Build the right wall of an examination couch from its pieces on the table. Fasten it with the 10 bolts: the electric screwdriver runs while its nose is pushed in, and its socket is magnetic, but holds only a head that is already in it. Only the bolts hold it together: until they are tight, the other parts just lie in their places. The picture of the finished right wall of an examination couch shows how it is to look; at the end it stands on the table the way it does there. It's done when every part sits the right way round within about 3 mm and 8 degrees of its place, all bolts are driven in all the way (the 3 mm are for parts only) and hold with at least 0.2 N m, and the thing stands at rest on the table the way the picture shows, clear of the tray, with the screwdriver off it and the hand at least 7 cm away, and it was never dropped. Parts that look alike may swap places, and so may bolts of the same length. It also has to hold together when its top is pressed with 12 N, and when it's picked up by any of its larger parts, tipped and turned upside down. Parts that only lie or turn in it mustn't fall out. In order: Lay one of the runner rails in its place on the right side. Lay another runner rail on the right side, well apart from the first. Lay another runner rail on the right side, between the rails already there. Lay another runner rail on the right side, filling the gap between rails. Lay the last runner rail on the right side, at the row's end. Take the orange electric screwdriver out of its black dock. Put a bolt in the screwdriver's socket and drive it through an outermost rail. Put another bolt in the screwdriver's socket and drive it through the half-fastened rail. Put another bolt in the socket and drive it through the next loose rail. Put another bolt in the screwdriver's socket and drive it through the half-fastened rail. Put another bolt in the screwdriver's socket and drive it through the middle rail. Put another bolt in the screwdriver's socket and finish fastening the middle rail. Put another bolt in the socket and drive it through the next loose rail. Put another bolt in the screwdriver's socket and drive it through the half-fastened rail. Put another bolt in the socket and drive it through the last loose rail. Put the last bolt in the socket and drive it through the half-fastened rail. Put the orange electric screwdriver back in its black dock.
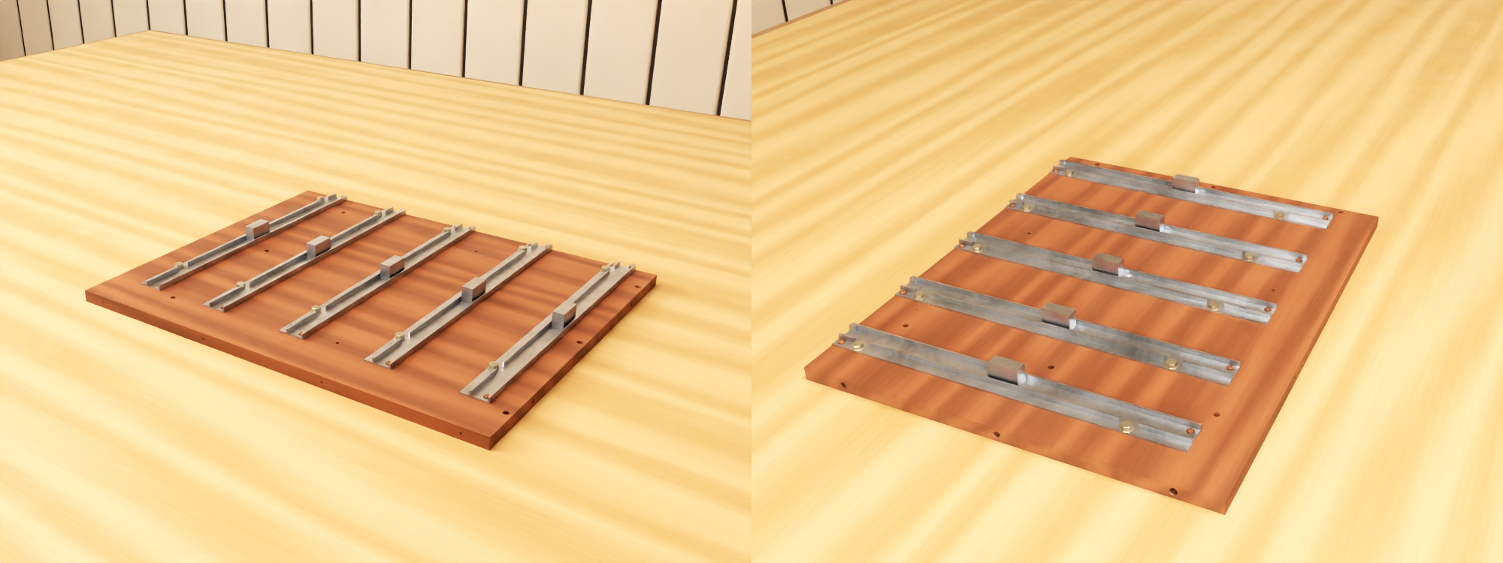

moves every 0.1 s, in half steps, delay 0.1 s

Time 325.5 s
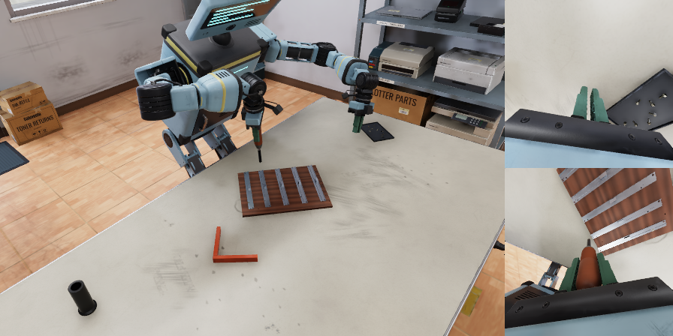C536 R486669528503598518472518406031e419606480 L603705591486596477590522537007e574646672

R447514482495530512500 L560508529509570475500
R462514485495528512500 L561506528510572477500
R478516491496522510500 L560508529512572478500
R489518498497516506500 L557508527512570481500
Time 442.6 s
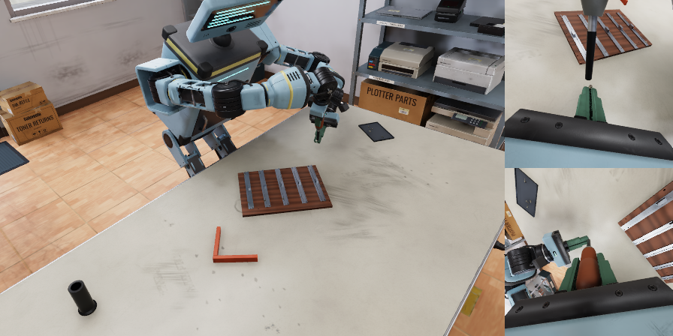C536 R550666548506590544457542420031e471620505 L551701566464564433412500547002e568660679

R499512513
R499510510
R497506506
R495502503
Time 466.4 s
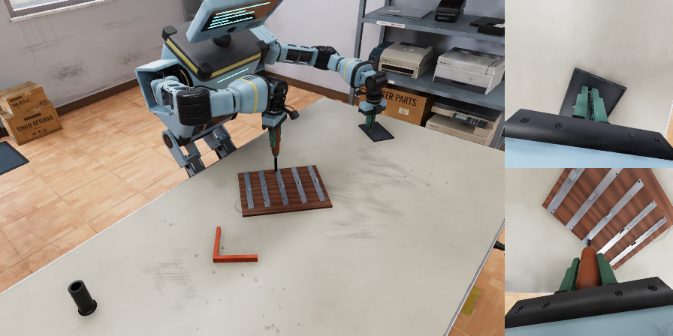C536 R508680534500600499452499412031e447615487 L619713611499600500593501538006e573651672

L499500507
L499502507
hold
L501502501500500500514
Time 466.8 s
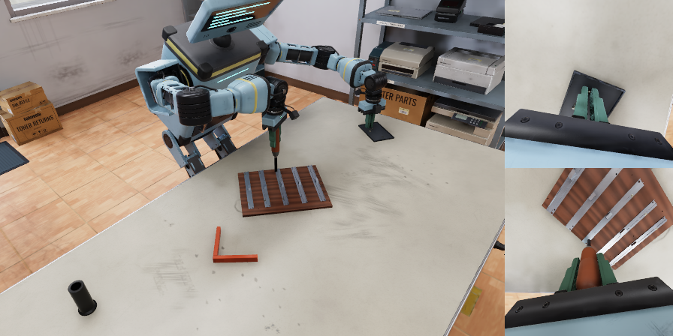C536 R508680534500600499452499412031e447615487 L618713612499600500593501538006e573650674

L500502500500500500504
hold
L504502496
L506502487
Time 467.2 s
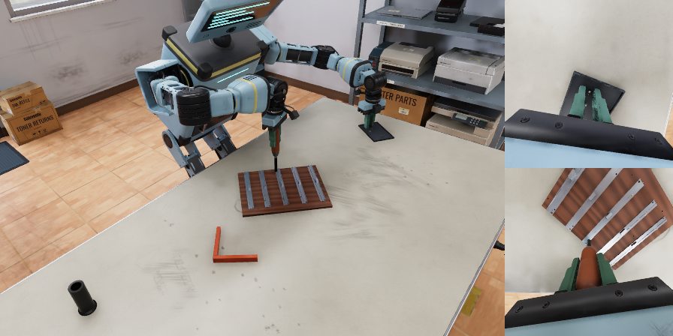C536 R508680534500600499452499412031e447615487 L618713612499600500593501538010e573651673

hold
L503502494
L503502497500500500490
hold
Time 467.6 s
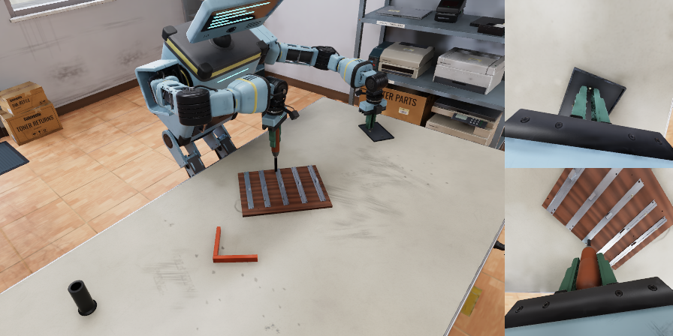C536 R508680534500600499452499412031e447615487 L619713610499600500593501538000e573651672

hold
hold
hold
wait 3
L499502499501500501514
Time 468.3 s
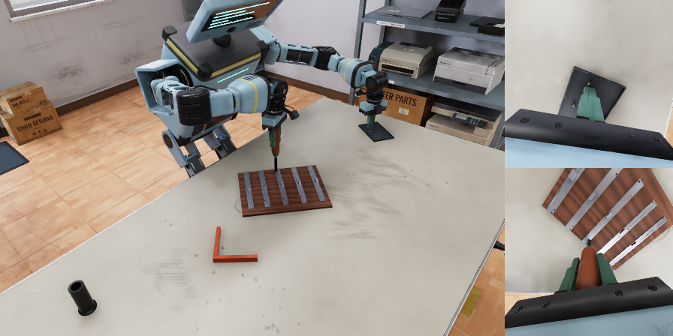C536 R508680534500600499452499412031e447615487 L619713610499600500593501538000e573651672

L499502499501502501512
hold
hold
L501500501
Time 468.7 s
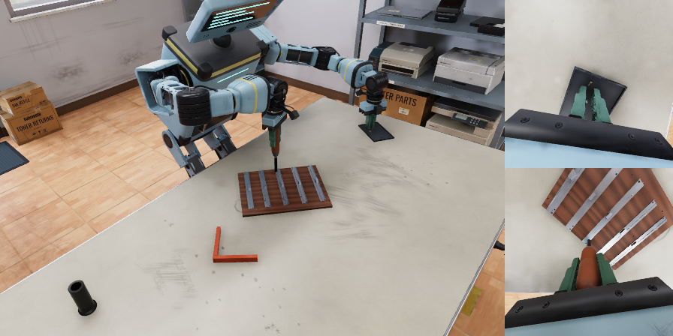C536 R508680534500600499452499412031e447615487 L619713610498600501593501537012e573651671

L501492501
L501484499500500500497
L501484493
L501490493
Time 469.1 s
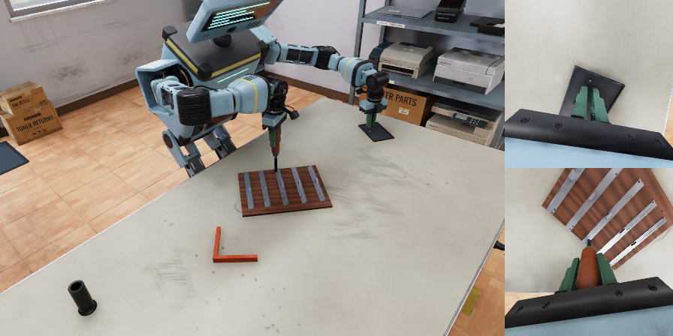C536 R508680534500600499452499412031e447615487 L619710610499600501593501537008e574650671

L501498496
L501500499
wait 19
L499500499500502500500
L497498500500510500500
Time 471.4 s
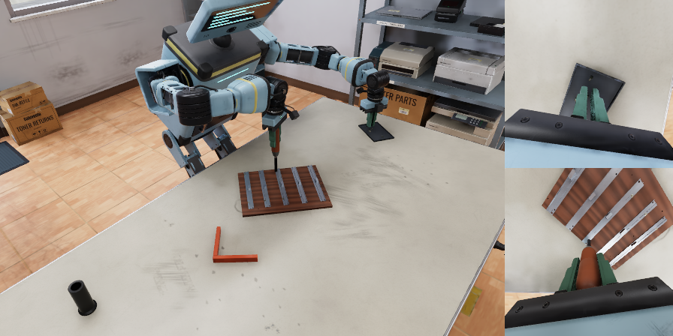C536 R508680534500600499452499412031e447615487 L619710609499600501593501536008e574650671

L496496504500518500500
L492494506500526500500
L489496506500528500500
L493502505500524500500
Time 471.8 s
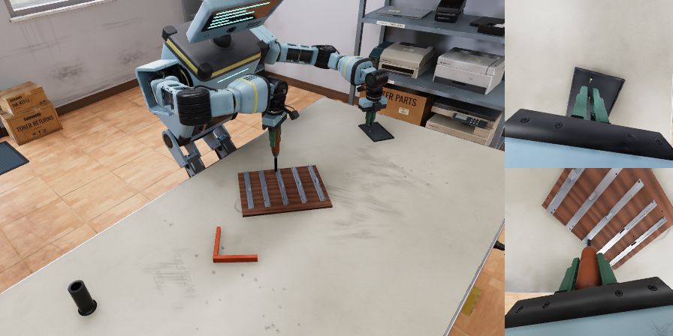C536 R508680534500600499452499412031e447615487 L617708610499600501598501519008e573649673

L499506501500518500500
L500506500
hold
hold
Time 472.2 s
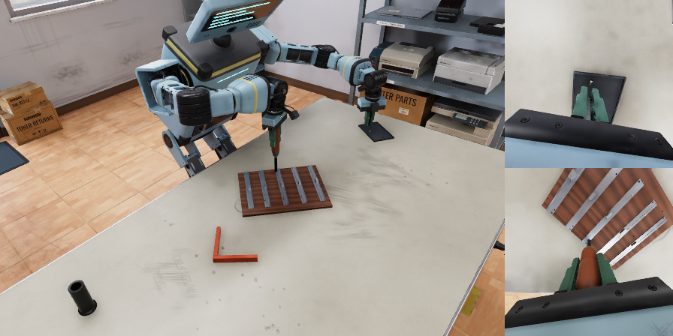C536 R508680534500600499452499412031e447615487 L617709611499600501599501512008e573650673

hold
hold
hold
hold
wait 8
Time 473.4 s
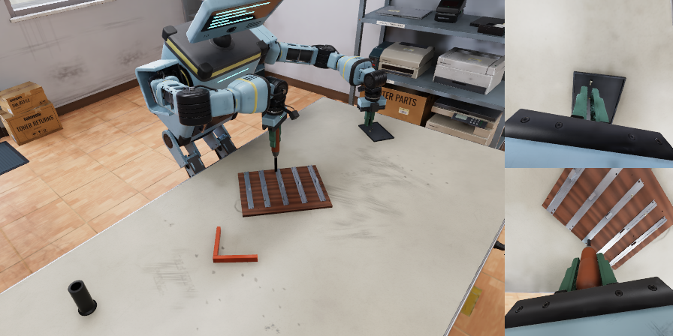C536 R508680534500600499452499412031e447615487 L617709611499600501599501512008e573650673

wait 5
L501502501
L502504504499498501500
L502508507499494501500
L502510507500494500500
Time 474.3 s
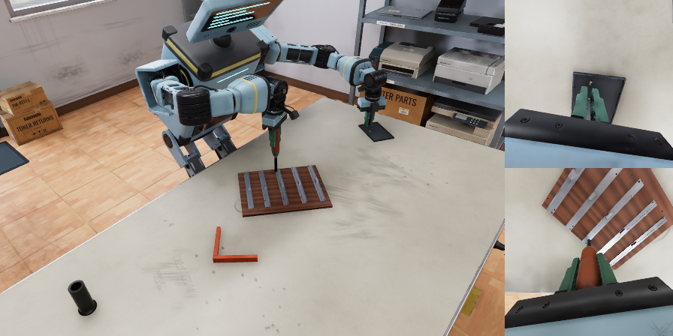C536 R508680534500600499452499412031e447615487 L617710611498600500599502513008e573650674

L500510503
L500510500
L501510499
L500510500
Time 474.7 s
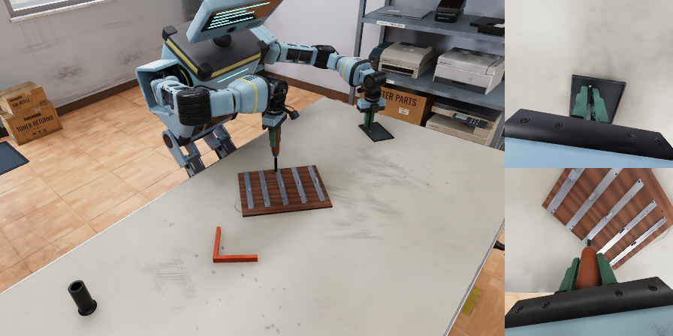C536 R508680534500600499452499412031e447615487 L617712612498600501599501515008e573650674

L500510500
L500510500
L500500500
R500512500
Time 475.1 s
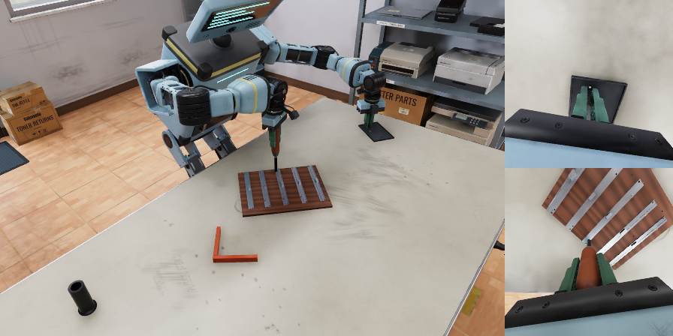C536 R508680534500600499452499412031e447615487 L617713612499600500599501515008e573651674

hold
hold
hold
hold
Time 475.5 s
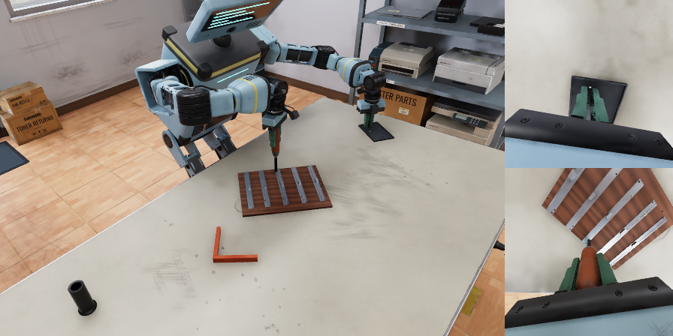C536 R508680534500600499452499412031e447615487 L617713612499600501599501515008e573651674

L501502499500500500492
hold
hold
L500502500
hold
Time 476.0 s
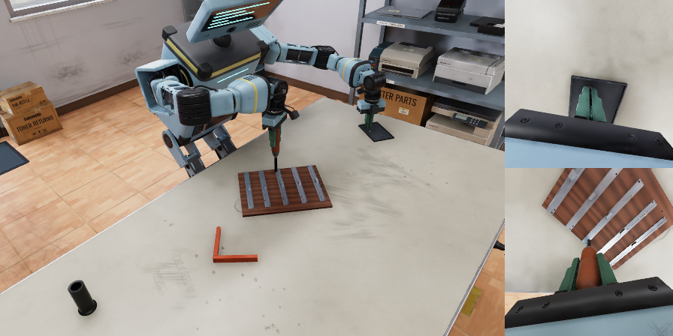C536 R508680534500600499452499412031e447615487 L617713612499600500599501515002e573651674

hold
hold
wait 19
R497510500503500500500 L500500500
R497504492510500498500 L500490500
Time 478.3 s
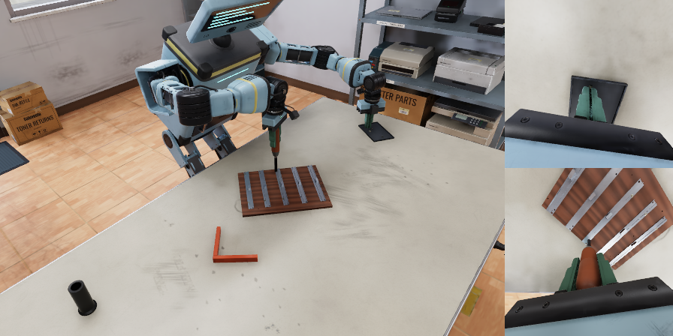C536 R508680534500600499452499412031e447615487 L617713612499600500599501515002e573651674

R490498481519500493500 L499480499499496501500
R486502474526500489500 L493476493495482503500
R481508470530500484500 L484480488490466508500
R481512467533500484500 L471486479486450512500
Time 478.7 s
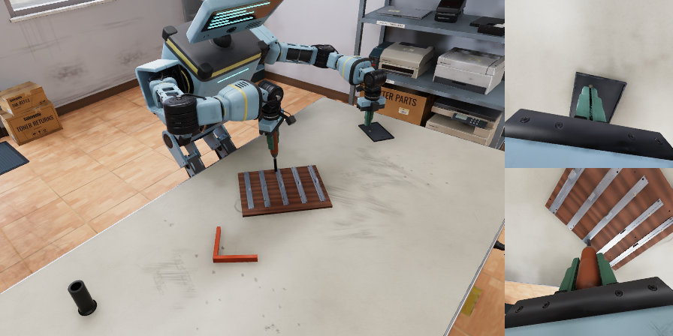C536 R504679527510598519453522414031e434621480 L615708610495600495594506533002e573650676

R481512467533500484500 L460490470484440515500
R483512471529500486500 L445490459484436518500
R488508481521500489500 L434492454486436522500
R492494490511500494500 L432494453486436525500
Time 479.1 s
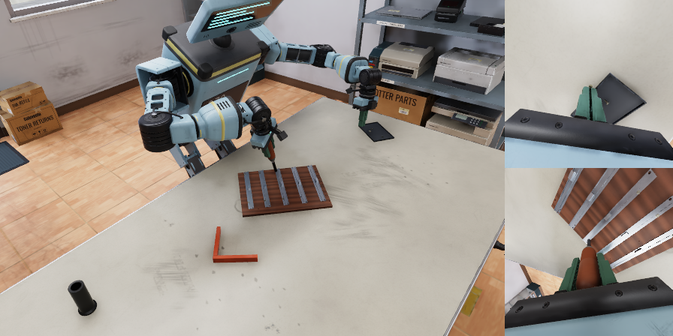C536 R501681522519591536456541420031e418630476 L604706602489598482571521567002e571651679

R497480500 L432494453487436526500e495500512
R503470503501498501500 L430494453490436529500
R510468501503498503500 L431492451490438532500
R526468507503498503500e533480505 L431494451491440534500
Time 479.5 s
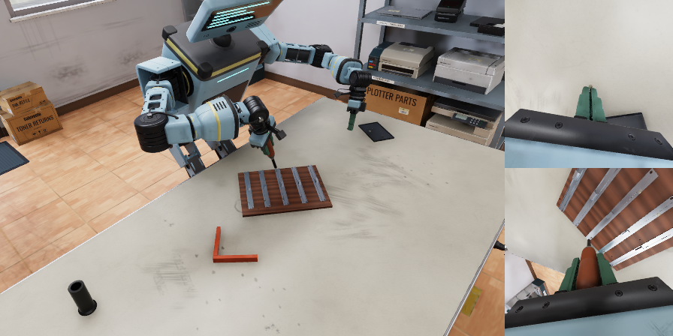C536 R502676522518590539457543421031e418628476 L589705592481592466526538589002e570652681

R546466517502498504500 L432494453492440536500
R565466532502498504500 L432494453495440539500
R577468540502498504500 L431494454495442541500
R580472542503498503500 L431492454497444543500
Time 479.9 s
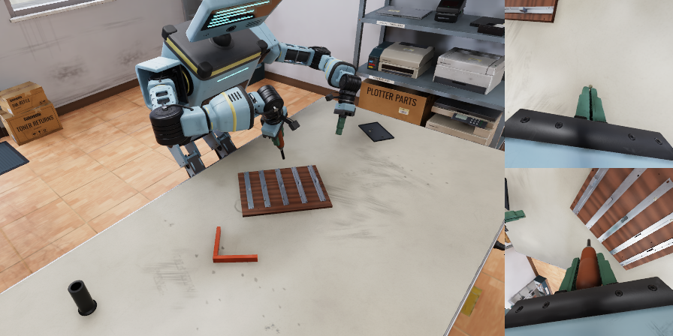C536 R515669528514590540457542420031e434624480 L574703581474584452474541587002e569655682

R580476542503498503500e588484536 L431492454498446544500
R581478541503498503500 L434492454500448545500
R586478542502498504500 L438494458500450548500
R580482542502498504500 L446494465501454547500
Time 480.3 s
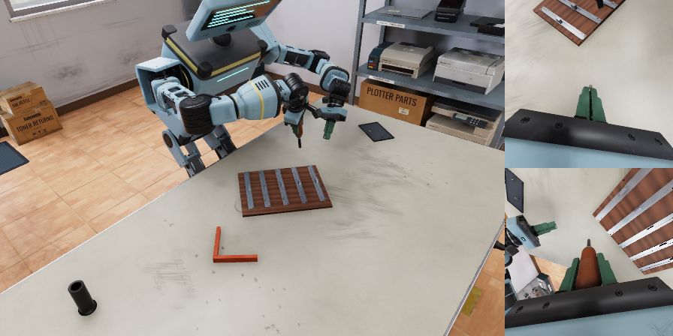C536 R533664537510590542457542420031e454621490 L559702571468574441430524567002e567659680

R573486541503498503500 L456494471501460544500e500512497
R563494535503498503500e564494555 L466496478502468537500
R554500530502498504500 L477496484502478528500e499510499
R535506524 L488496492501488514500
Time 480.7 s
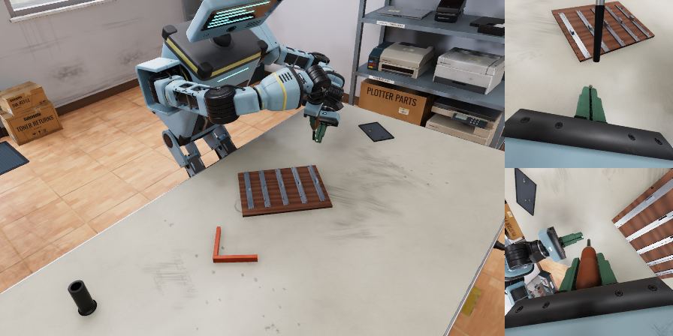C536 R548662545507590544457542420031e469620502 L551700566465565433412502548002e567661679

R516520515501500501500 L496502499
R507506504
hold
hold
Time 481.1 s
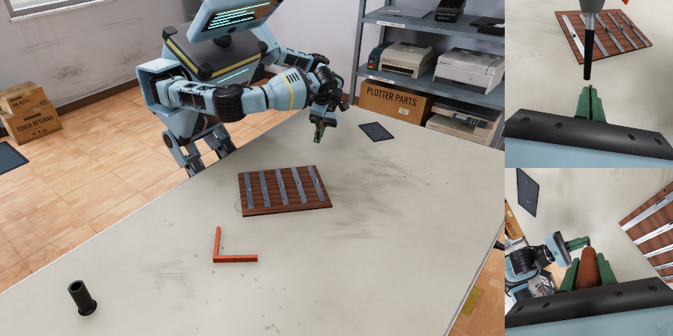C536 R550665547506589544457543421031e472623504 L551701566465565433411500546002e567662679

hold
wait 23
R497504506
R493514510
R492516512e499502499
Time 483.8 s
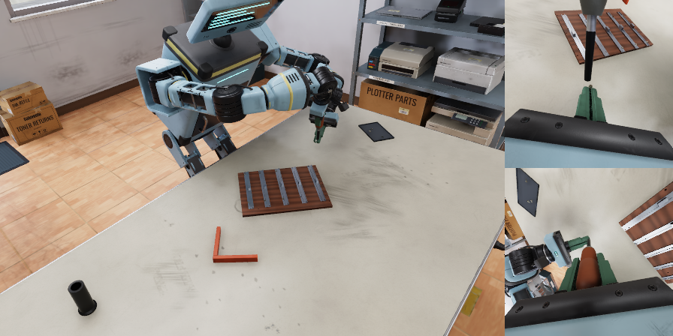C536 R549667549506589544457542420031e471623504 L551701566465565433411500546002e567662679

R496512510 Le499500501
R497506506e500500500
R493508505 Le501508501
R492492506497502495500e489488488
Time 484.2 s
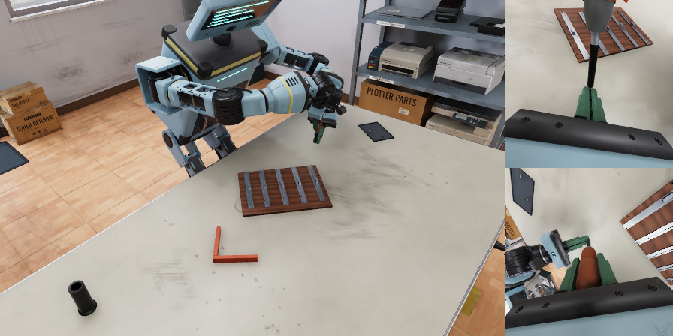C536 R548669550507590544457542420031e471623504 L551701566465565433411500547002e567661679

R484504509495504490500
R482492508493496481500
R482500511489480474500
R488502508486454468500e484498485
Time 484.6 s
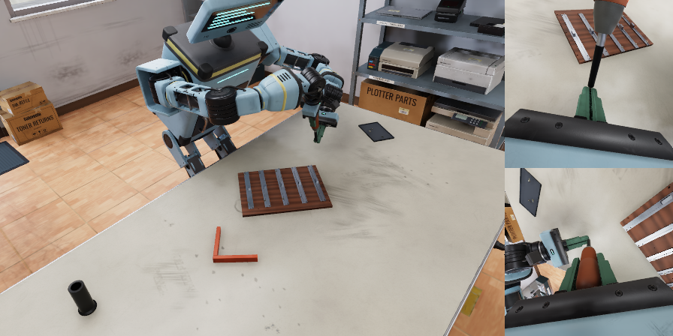C536 R544668552519591538472542413031e465622498 L551701566465565433411500546002e567662679

R496500504483426466500 L500498500
R501502501481412464500
R501504501481410464500e503518500
R500502503481414464500
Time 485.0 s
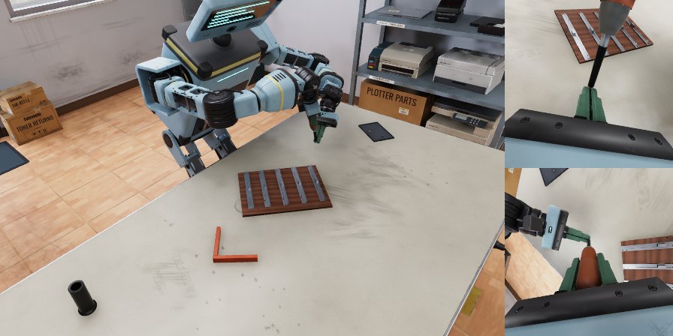C536 R544668552519591537533530410031e465624497 L551701566465565433411500546002e567662679

R499502501483420466500
R499500501487444475500
R500502500495476490500e500500500
R500502500499494499500
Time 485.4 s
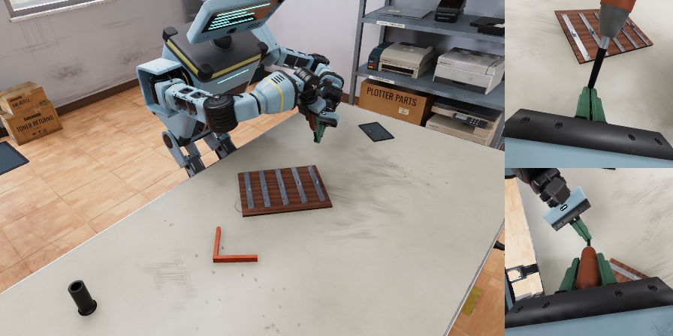C536 R544668552520591537570513430031e465626497 L551701566465565433411500546001e567663679

hold
hold
R500500500
hold
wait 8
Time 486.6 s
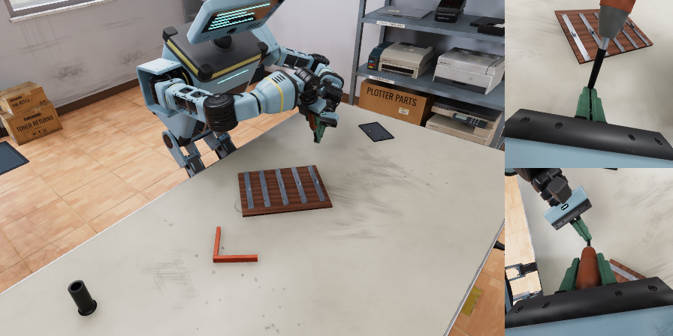C536 R544668553520591537570513430031e465626497 L551701566465565433411500546001e567663679

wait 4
L500500500499500501515
hold
L500500500500500500500
hold
hold
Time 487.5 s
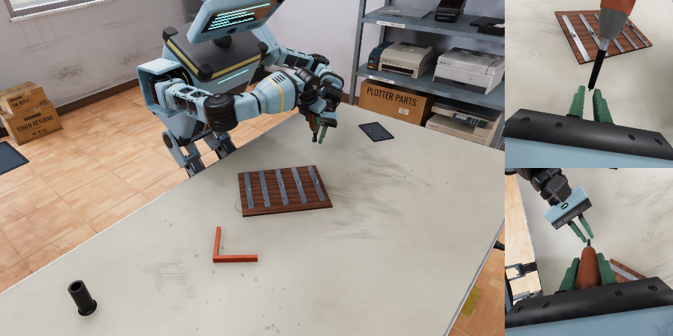C536 R544669553520591537570513430031e465626497 L551701566464565433411500546016e567663679

hold
R500496500
R500492497 L503500505
R497488495500502500500 L509502514500502497500
R496492483500510506500 L521504513499510486500
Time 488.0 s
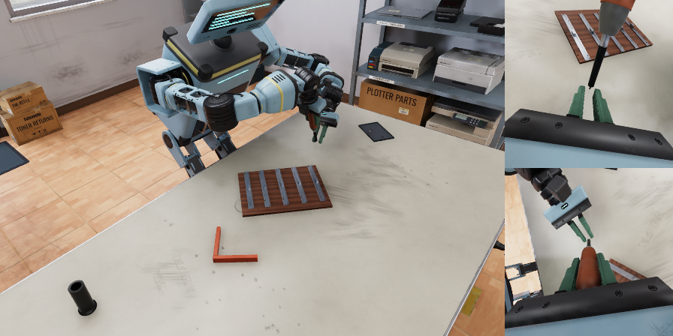C536 R544667552520591537570513430031e465626497 L552701567465565433412501547016e567662681

R496496472501518511500 L533506511503522473500
R492498455501528517500 L552506511505534461500
R487498445498536520500 L566506513505542453500
R482500430498538520500 L584506517506546452500e514480472
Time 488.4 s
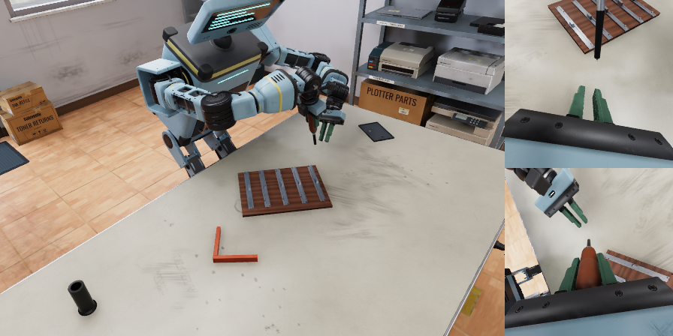C536 R542667541515593532549521415031e462624495 L565702570470577444433524570016e569660677

R479500419498538520500 L599508522509550454500
R478502411498538520500 L605506521509552457500
R475504411497540519500e475488483 L606508520511554458500
R477502409497540519500 L607506521511556461500
